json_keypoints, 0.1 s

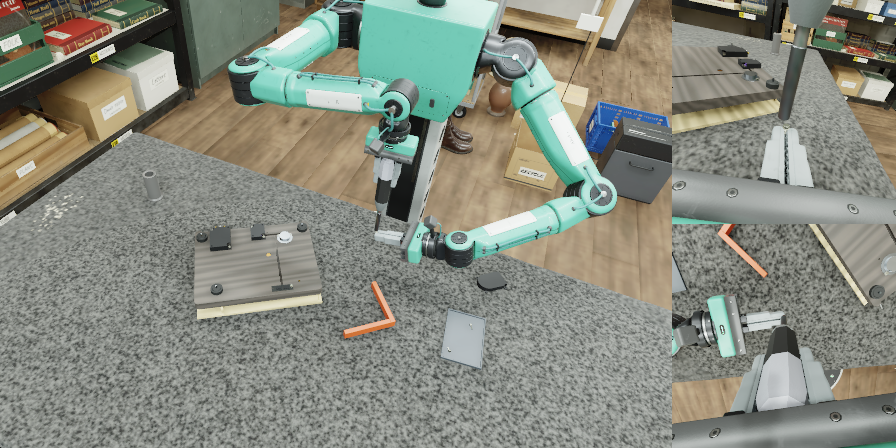R 487 60 1055, 1 0 -100, 9 -100 0, 32. L 486 71 866, 0 -98 -22, -100 0 0, 2. Base. Camera 1359 272 1751, -67 -25 -69, -40 91 6
{"right": {"points": [485.3, 60.6, 1175.4, 484.3, 86.3, 1055.3, 488.8, 34.1, 1055.5]}, "left": {"points": [485.4, 188.2, 892.0, 475.1, 71.0, 866.0, 496.7, 71.1, 866.0]}, "base": [0.0, 0.0, 0.000]}

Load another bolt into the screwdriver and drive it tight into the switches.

{"right": {"points": [485.2, 60.5, 1176.7, 484.8, 81.0, 1056.6, 488.4, 39.1, 1056.8]}, "left": {"points": [488.9, 186.9, 896.5, 479.3, 69.7, 870.6, 499.3, 69.8, 870.6]}, "base": [0.0, 0.1, 0.000]}
